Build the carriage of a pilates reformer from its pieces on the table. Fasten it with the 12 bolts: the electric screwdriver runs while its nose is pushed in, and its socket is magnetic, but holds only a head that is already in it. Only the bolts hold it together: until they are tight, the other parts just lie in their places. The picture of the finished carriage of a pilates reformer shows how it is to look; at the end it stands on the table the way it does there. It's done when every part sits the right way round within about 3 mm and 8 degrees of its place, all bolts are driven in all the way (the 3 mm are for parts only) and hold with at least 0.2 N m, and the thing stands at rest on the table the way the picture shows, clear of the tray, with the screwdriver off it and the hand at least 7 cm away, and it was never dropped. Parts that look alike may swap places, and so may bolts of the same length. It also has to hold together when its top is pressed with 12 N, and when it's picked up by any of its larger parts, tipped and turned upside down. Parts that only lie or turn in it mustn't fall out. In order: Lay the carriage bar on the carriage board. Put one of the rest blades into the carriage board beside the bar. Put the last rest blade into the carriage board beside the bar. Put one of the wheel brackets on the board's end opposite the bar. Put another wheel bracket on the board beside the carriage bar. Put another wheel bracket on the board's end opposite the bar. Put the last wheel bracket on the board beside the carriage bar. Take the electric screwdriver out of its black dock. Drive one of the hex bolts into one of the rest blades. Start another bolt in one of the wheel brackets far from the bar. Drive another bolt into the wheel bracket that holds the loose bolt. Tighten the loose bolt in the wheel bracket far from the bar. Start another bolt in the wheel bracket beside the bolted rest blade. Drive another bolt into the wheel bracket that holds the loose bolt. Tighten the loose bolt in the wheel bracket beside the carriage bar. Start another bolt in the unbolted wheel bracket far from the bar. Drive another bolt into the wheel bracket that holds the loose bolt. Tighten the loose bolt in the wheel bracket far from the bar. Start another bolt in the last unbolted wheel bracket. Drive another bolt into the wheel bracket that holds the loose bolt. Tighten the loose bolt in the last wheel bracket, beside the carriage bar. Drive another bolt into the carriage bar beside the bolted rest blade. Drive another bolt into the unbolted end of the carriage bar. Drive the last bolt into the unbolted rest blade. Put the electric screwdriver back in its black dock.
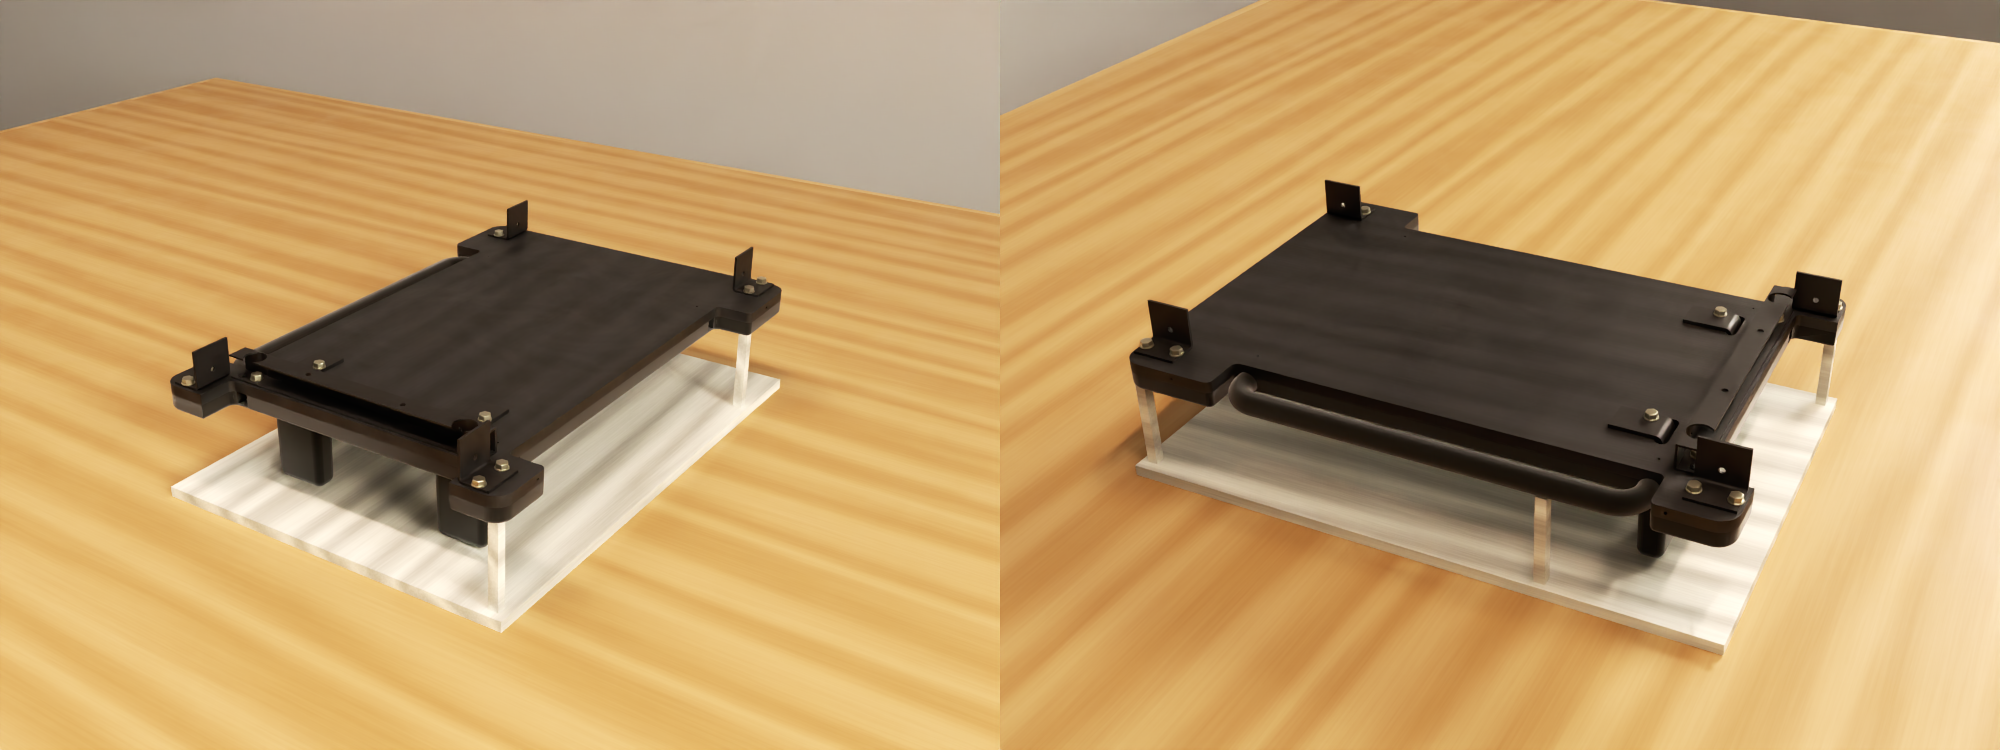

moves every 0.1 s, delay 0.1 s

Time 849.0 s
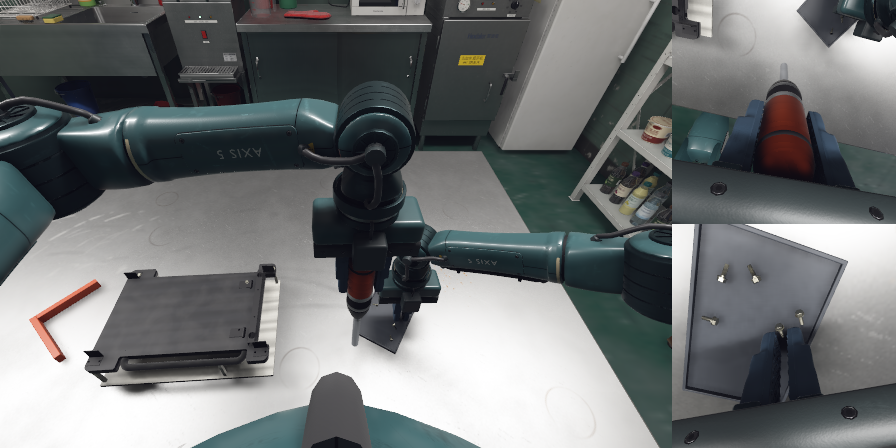C544 R529658343500600498600500503008e582569304 L503590314500600500600500504034e428542314 E500544

R500502500
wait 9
R500502500500501500497
hold
hold
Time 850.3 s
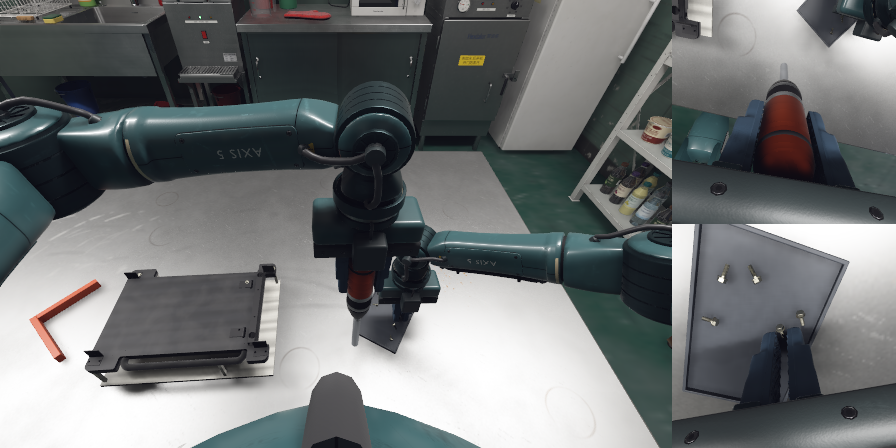C544 R528658343500600498600500502002e582569304 L503590314500600500600500504034e428542314 E500544

R501502500499500500497
hold
hold
R501502499500500499507
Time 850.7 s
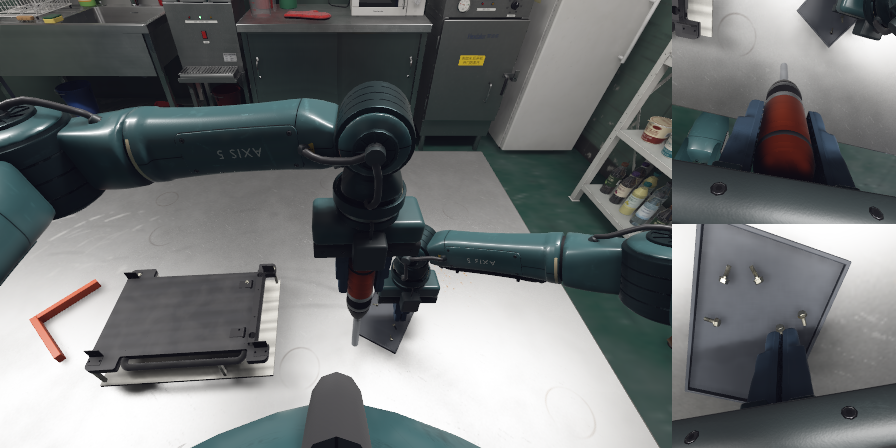C544 R528658343500600497600500502001e582569304 L503590314500600500600500504034e428542314 E500544

hold
R501502499500500500500
hold
R501500499
